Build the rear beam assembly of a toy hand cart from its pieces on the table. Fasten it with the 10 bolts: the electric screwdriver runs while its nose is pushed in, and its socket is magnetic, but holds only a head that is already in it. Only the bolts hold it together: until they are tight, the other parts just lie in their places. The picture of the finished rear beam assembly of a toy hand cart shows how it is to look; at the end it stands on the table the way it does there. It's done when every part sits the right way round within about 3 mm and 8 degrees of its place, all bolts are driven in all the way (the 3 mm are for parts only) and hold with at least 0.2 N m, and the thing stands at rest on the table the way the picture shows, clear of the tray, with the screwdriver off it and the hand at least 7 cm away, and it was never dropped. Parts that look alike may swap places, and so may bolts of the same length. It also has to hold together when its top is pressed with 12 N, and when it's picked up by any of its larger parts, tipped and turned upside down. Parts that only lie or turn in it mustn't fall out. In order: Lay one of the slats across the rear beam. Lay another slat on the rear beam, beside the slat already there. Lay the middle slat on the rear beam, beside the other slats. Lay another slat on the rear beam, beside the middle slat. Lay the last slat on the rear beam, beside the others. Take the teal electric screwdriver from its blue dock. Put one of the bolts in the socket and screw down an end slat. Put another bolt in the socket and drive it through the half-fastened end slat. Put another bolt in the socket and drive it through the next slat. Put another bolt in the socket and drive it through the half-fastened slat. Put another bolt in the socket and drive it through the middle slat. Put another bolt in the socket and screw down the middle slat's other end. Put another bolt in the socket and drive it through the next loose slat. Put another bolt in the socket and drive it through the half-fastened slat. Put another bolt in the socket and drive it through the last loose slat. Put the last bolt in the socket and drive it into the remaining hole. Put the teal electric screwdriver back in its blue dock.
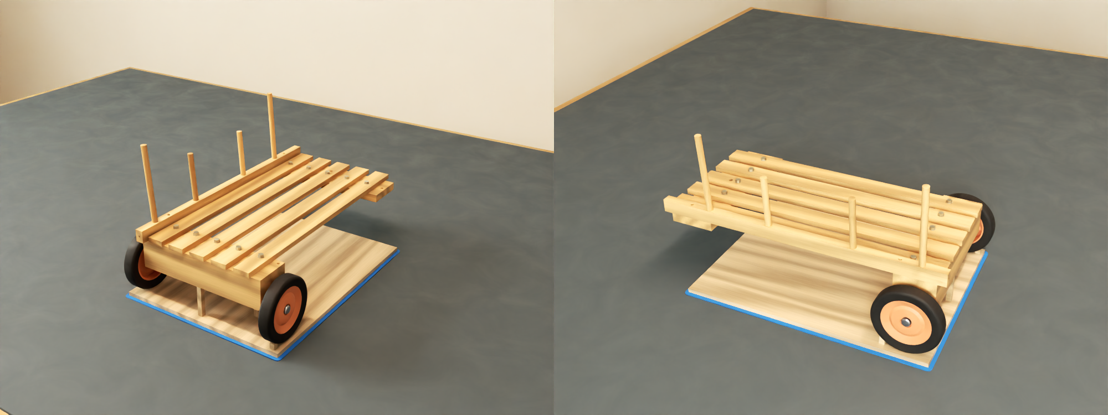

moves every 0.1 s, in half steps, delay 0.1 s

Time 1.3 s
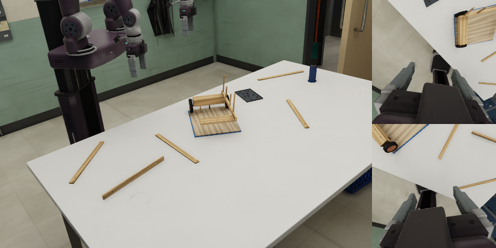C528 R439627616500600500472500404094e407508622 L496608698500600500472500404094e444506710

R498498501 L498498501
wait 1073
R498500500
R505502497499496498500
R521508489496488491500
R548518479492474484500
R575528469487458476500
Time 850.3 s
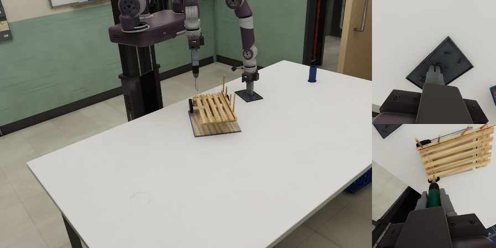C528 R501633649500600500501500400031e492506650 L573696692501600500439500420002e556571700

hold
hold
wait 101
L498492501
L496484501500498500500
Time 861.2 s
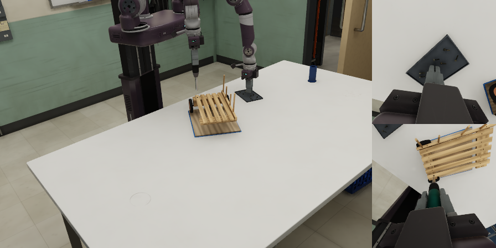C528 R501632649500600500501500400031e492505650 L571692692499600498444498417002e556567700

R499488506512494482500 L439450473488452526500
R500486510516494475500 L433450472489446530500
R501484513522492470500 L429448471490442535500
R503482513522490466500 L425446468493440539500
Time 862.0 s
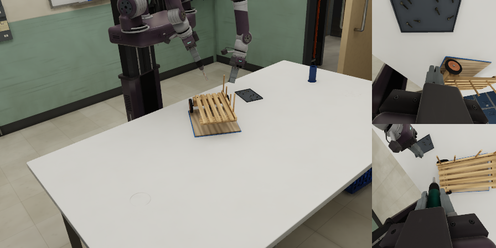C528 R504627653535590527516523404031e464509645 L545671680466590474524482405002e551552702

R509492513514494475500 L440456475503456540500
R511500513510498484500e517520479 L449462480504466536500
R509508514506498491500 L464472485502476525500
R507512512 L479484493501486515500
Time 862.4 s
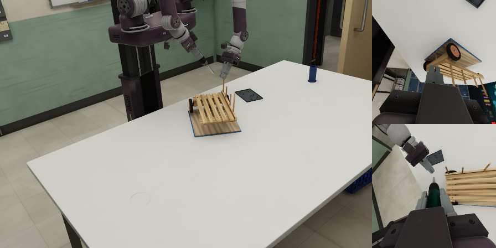C528 R507625656549578539525530408031e464513641 L533662675452580463556495417002e550548702

R504510509 L488494499500494508500
R501504506
R499502504
R498500501500500498500
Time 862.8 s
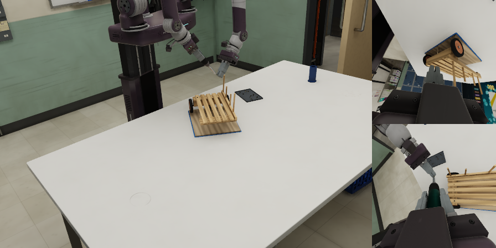C528 R509628657550577540526531408031e467516640 L530660674449576460561500421002e551548702

hold
hold
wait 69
L496498499
L490496498502500500500
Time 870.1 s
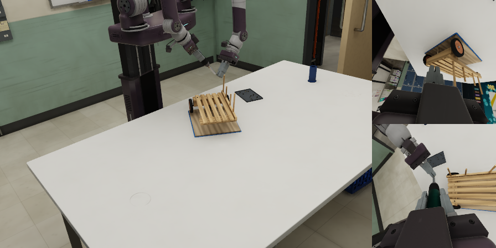C528 R509628657550577540526531408031e467516640 L530660674449576460561500421002e551548702

L488496499502502500500
L490492500502502500500
L492492498501502502500
hold
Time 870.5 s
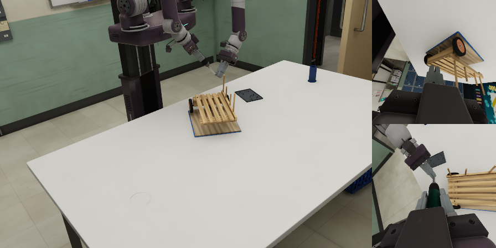C528 R509628657550577540526531408031e467516640 L529660673448576462561501421002e550547701

L498496500500502500500
L498496500
hold
L496496501
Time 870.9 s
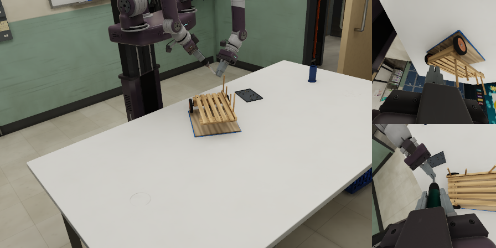C528 R509628657550577540526531408031e467516640 L528659673447576463560502420002e549546700

hold
L496496499
hold
hold
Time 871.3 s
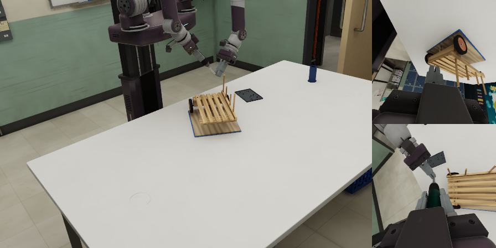C528 R509628657550577540526530408031e467516640 L528658673447576463560502420002e549546700

L500498502
hold
L498498500
hold
hold
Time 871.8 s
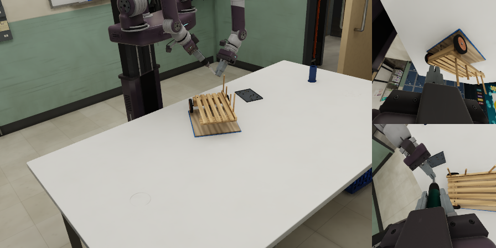C528 R509628657550577540526530408031e467516640 L528658673447576463560502420002e549546700

L498498501
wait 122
L498500500500500500514
L498500500500500500508
hold
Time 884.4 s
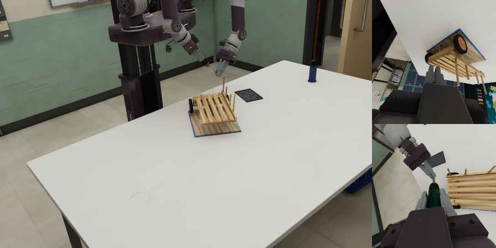C528 R509628657550577540526530408031e467516640 L528658672447576463560502420016e549546700

hold
hold
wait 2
R496496499
R496494499
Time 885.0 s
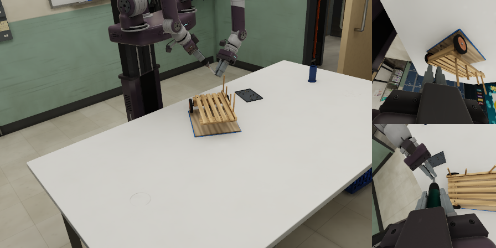C528 R509628657550577540526531408031e467516640 L528658672447576463560502420010e549546700

R493490494500500500500
R489484487498500501500
R486484474495500505500 L500500502499502498500
R489488458494500509500 L501502502497506495500
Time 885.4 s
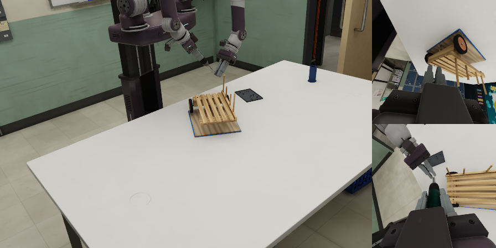C528 R507626655550578539526530408031e466514640 L528658672447576463560502420010e549546700

R492496440491500512500 L507504504493516488500
R497504425486500517500 L516508504486528480500
R499510411482502523500 L521512505482540473500
R501512402480502524500 L525516508479548468500
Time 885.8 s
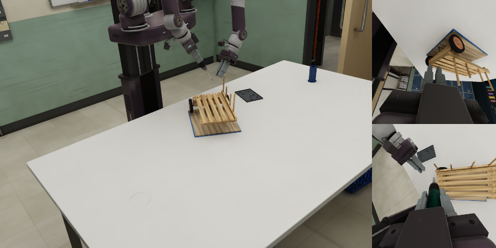C528 R506626642540586533523525406031e466511635 L530660673450579465546490412010e549546700

R502512398480500524500 L529516507477552466500
R503510400480500524500 L531516509479554466500
R503508402478500524500 L531516509481556467500
R504508406478500522500 L528518511481556469500
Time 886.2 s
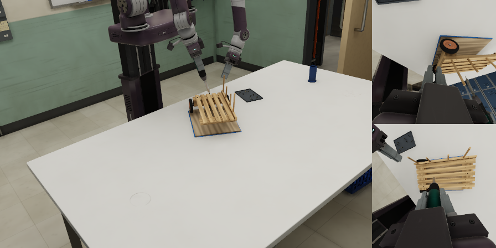C528 R506629620524595520519515403031e473509625 L537664675457585470505469405010e548547701

R502508406480500522500 L529518509483558469500
R500508403480502524500 L529518509485558470500
R500508416481502520500 L531520507485558470500
R501510434484500515500 L531522509487560470500
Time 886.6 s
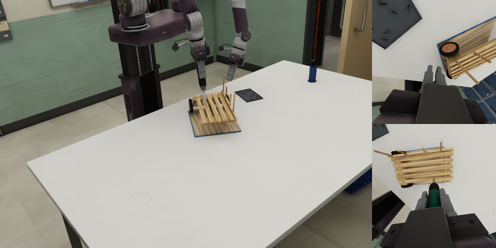C528 R507631600507600506517505402031e480510617 L543668676465590475459461418010e546549701

R500512459489500510500 L530522511488562472500
R499512479494500507500 L530522511488564472500
R499510494 L531522509490562473500
R500506500 L531520509493560476500
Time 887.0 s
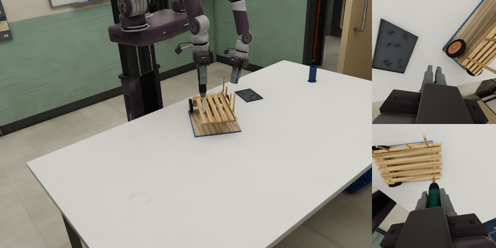C528 R507634592500600500517500401031e483515614 L550673678473594481420467450010e546553701

L531520509495562476500
L531522507495566476500
L531526509497566479500
L531526509499566479500
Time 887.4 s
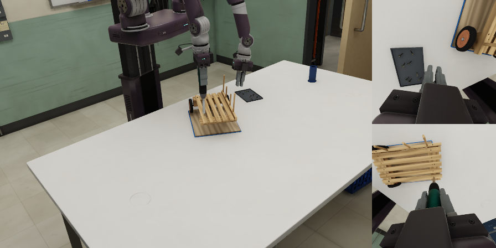C528 R507635592500600500517500402031e483516614 L557678679482598488402481494010e545557700

L531526509499566479500
L529524507500564482500
L529524509502562482500
L528526511504562482500
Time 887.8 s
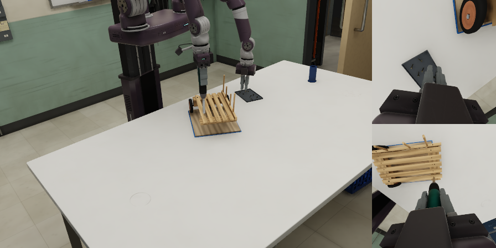C528 R507635592500600500517500402031e483516614 L564684681491599494409494541010e546562699

L524526510505556487500
L521524507505546489500
L513522507502530492500
L507516504501516494500
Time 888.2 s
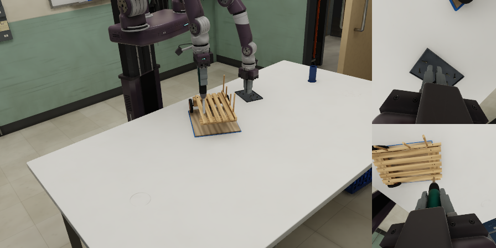C528 R507635592500600500517500402031e483516614 L569690682498600499431499572010e546568698

L501512502
L500508502
hold
L500500500
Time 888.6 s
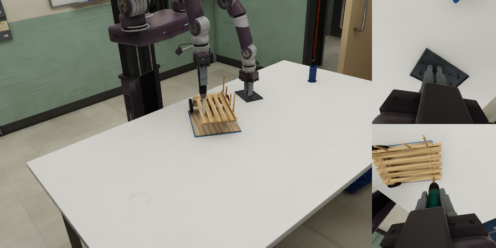C528 R507635592500600500517500402031e483516614 L570692683500600500434500575010e546571698

hold
hold
hold
hold
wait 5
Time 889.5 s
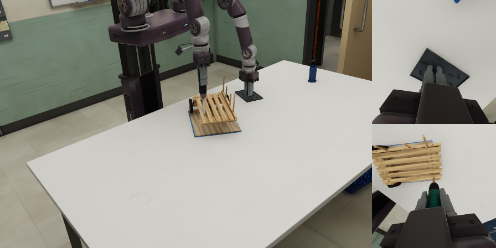C528 R507635592500600500517500402031e483516614 L570692682500600500434500575010e546571698

hold
hold
hold
hold
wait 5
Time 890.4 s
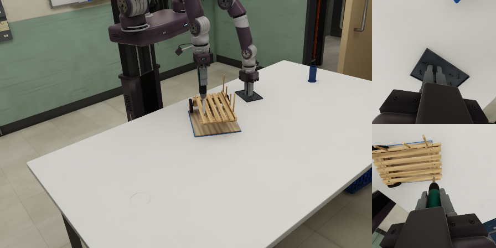C528 R507635592500600500517500402031e483516614 L570692682500600500434500575010e546571698

hold
hold
hold
hold
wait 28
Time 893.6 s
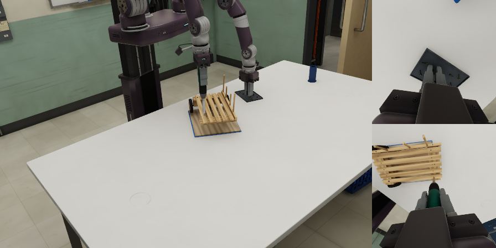C528 R507635592500600500517500402031e483516614 L570692682500600500434500575010e546571698

hold
hold
hold
hold
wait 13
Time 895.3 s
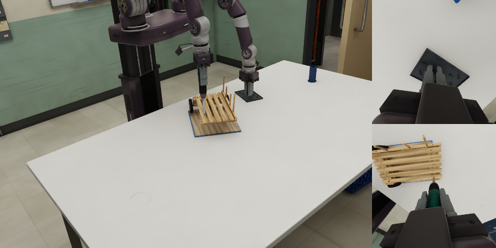C528 R507635592500600500517500402031e483516614 L570692682500600500434500575010e546571698

hold
hold
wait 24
L500502502
L501506502
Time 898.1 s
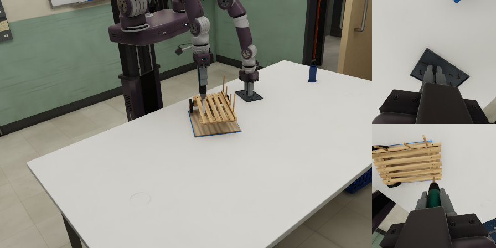C528 R507635592500600500517500402031e483516614 L570692682500600500434500575010e546571698

L500508502
L500508502
L498508501
L500508502
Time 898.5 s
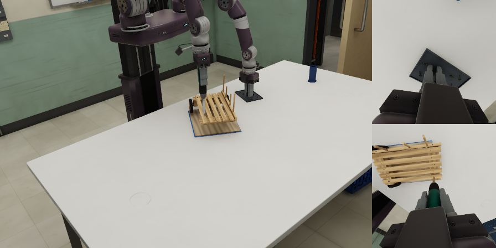C528 R507635592500600500517500402031e483516614 L570694683500600500434500575010e547573698

L500504502
L500502502
L498502501
L498502501
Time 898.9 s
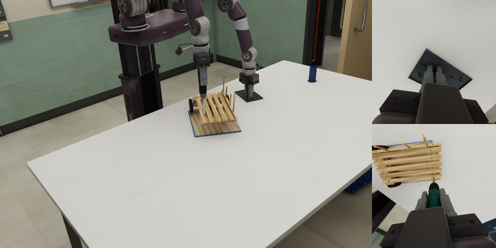C528 R507635592500600500517500402031e483516614 L570696683500600500434500575010e547574698

hold
L500500502
hold
L498502500
L498498501
hold
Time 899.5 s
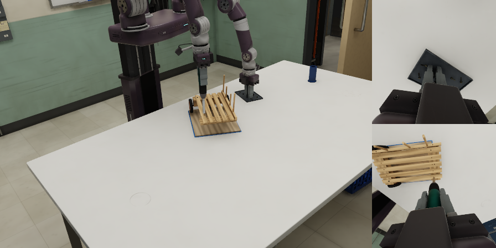C528 R507635592500600500517500402031e483516614 L570697683500600500433500575010e547575698

L500498500
hold
hold
hold
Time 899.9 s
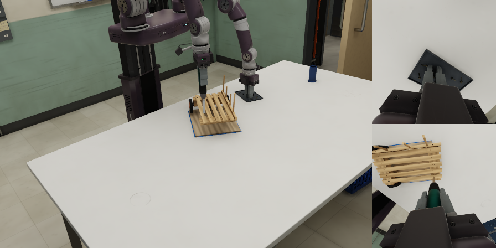C528 R507635592500600500517500402031e483516614 L570697683500600500434500575010e547575698

hold
hold
hold
hold
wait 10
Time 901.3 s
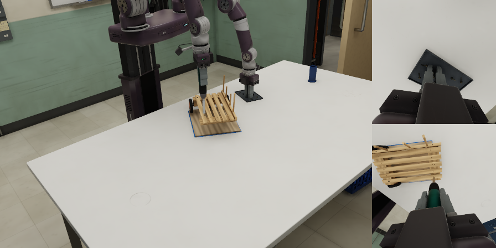C528 R507635592500600500517500402031e483516614 L570696683500600500434500575010e547575698

hold
hold
hold
hold
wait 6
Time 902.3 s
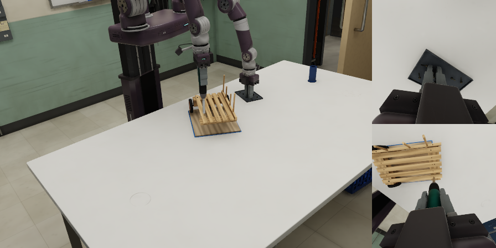C528 R507635592500600500517500402031e483516614 L570696683500600500434500575010e547575698

hold
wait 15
R498500501
R497502503
R497504503
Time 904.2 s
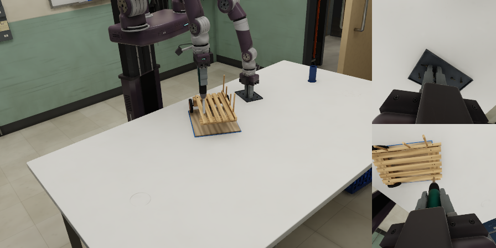C528 R507636592500600500517500402031e483516614 L570696683500600500434500575010e547575698

R497504503
R498504501
R498502501
R498500501
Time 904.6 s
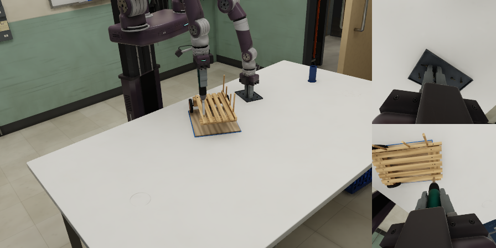C528 R507637593500600500517500402031e484517613 L570696683500600500434500575010e547575698

R498500501
R500500502
R500500502
hold
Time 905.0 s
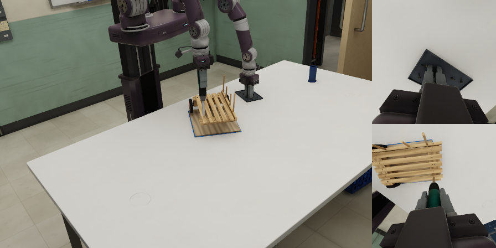C528 R507638592500600500517500402031e484518613 L570696683500600500434500575010e547575698

R498498501
R498500501
hold
R498500501
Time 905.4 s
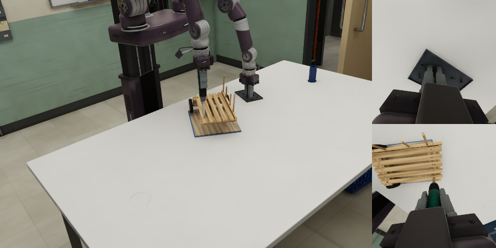C528 R507639592500600500517500402031e484518613 L570696683500600500434500575010e547575698

hold
R498500501
R500500502
R500500502
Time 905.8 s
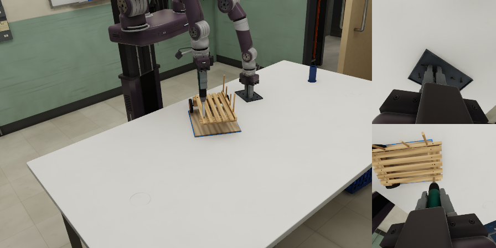C528 R507639592500600500517500402031e485519612 L570696683500600500434500575010e547575698

R498500501
hold
hold
hold
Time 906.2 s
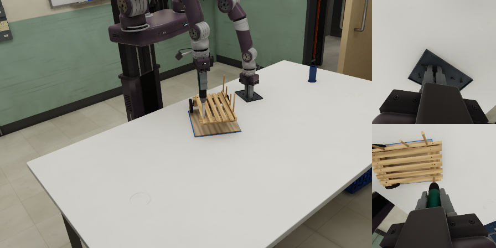C528 R507640592500600500517500402031e485519612 L570696683500600500434500575010e547575698

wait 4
R500500502
R500504502
R498508501
R498508501
hold
